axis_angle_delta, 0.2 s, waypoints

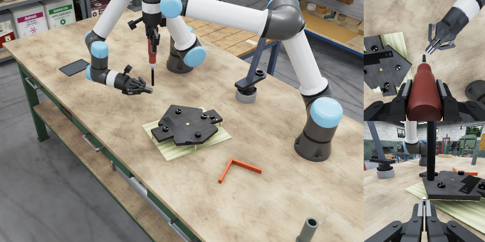R 419 -245 97, -50 86 -9, 87 50 0, 2. L 410 -216 334, 0 0 -100, -36 -93 0, 36. Camera 1241 849 1063, -53 -55 -64, -74 67 4

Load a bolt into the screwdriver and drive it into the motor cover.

right gripper: 0.0
left position: -0.1 -1.1 -0.8; rotation: -0.42 0.57 -0.71 0.7; gripper: 0.0
